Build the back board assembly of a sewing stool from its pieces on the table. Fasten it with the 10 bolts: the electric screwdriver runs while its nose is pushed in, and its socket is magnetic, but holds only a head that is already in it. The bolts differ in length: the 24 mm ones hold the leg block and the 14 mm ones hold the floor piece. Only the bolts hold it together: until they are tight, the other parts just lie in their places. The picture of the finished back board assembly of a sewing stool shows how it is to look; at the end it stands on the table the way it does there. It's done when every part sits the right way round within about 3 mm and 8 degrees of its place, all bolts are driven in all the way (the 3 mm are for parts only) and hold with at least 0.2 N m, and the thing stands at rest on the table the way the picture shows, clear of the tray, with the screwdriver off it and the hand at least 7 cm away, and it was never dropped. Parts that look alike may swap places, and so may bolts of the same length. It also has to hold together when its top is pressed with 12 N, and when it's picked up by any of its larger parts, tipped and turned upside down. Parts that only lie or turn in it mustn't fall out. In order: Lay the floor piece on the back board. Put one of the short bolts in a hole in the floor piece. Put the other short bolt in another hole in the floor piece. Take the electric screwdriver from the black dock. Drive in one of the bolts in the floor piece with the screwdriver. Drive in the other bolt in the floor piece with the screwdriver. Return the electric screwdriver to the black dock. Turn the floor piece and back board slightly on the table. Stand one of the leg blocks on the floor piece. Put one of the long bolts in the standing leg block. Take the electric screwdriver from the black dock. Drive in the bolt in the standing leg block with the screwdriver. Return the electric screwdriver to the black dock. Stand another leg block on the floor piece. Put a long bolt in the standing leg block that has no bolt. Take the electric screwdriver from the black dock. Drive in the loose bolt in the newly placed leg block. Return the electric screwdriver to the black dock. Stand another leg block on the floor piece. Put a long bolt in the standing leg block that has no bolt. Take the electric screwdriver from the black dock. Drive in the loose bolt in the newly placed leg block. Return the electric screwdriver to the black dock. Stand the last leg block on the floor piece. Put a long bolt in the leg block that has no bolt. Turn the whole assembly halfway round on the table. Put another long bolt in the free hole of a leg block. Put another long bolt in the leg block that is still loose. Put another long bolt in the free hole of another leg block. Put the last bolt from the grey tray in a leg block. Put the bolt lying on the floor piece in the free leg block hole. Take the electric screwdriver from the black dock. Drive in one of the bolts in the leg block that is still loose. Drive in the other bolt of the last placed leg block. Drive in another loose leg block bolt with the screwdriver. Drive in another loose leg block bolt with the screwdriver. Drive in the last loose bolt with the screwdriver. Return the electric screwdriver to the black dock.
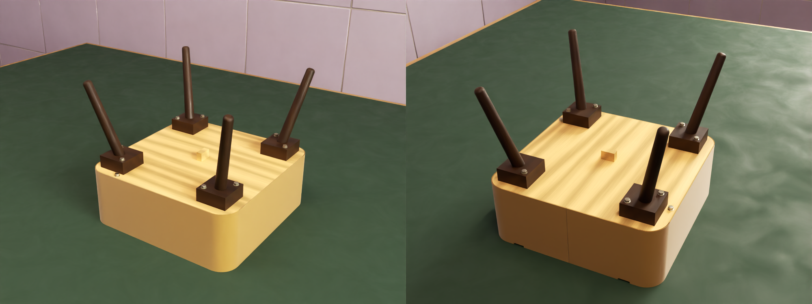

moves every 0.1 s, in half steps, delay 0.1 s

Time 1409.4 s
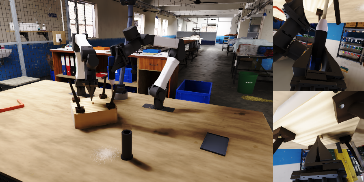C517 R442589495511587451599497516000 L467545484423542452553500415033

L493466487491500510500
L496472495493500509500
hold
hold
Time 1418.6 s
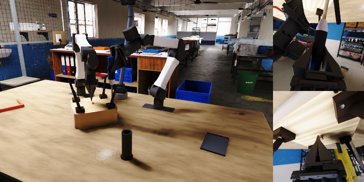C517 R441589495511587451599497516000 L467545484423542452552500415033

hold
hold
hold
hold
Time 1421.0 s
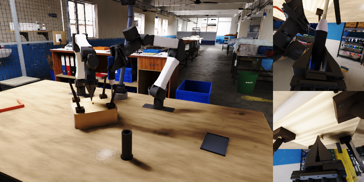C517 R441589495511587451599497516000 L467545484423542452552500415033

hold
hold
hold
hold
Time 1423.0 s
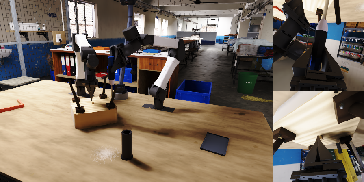C517 R441589495511587451599497516000 L467545484422542453552500414033

L488458483488498513500
L500468481488496508500
L505480485491498503500
L510490492494498500500
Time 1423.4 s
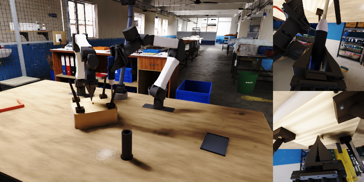C517 R441589495511587451599497516000 L467545484423542452553500415033

L511498500497500499500
L507498508500500500500
L502496512501502502500
L500492511502502506500
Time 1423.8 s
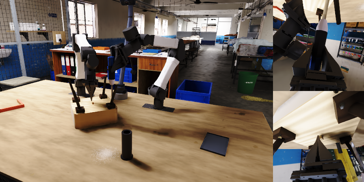C517 R441589495511587451599497516000 L467545484423542453552500414033

L493482509499502509500
L486468503496500514500
L482458496493500515500
L481454488491498516500
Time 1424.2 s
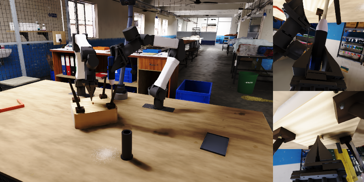C517 R441589495511587451599497516000 L467545485422542453552500415033

L485454482488498515500
L490456478488498513500
L495462479486498509500
L502472480489496506500
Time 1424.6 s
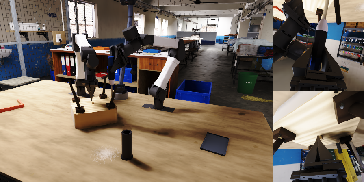C517 R441589495511587451599497516000 L467545484423542452552500415033

L507482485492496503500
L512494492496498499500
L513500500497500499500
L507500508500500500500
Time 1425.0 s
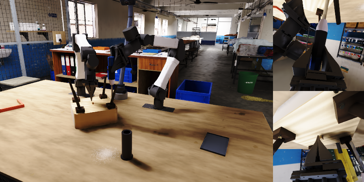C517 R441589495511587451599497516000 L467545484423542453552500415033

L502496512501500502500
L495488510500502506500
L487476507497502510500
L485464499492500513500
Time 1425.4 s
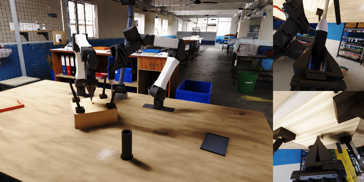C517 R441589495511587451599497516000 L467545484422542453552501415033

L484456491488498515500
L490456482488498515500
L493460481488498513500
L497466491491500510500
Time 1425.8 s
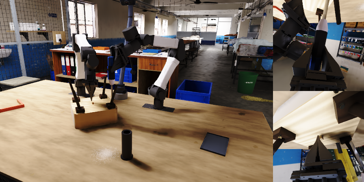C517 R441589495511587451599497516000 L467545484423542452553500415033

L498470494493500509500
hold
L499470492493500509500
hold
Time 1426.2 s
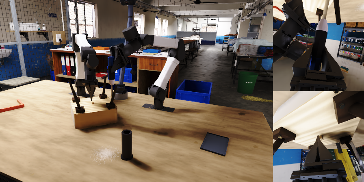C517 R441589495511587451599497516000 L467545484423542452553500415033

L498470494
hold
hold
hold
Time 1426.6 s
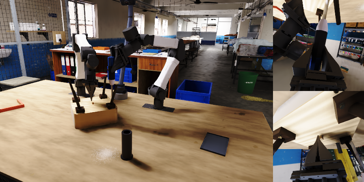C517 R441589495511587451599497516000 L467545484423542453552500415033

hold
hold
hold
hold
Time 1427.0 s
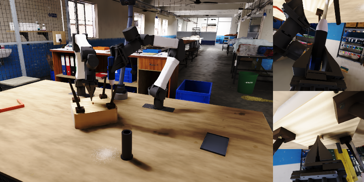C517 R441589495511587451599497516000 L467545484423542453552500415033

hold
hold
hold
hold
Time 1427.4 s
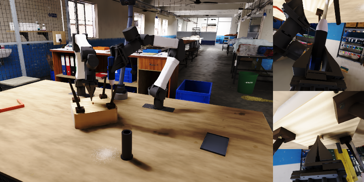C517 R441589495511587451599497516000 L467545484423542453552500415033

hold
hold
hold
hold
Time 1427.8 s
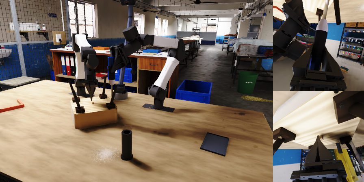C517 R441589495511587451599497516000 L467545484423542453552500415033

hold
hold
hold
hold
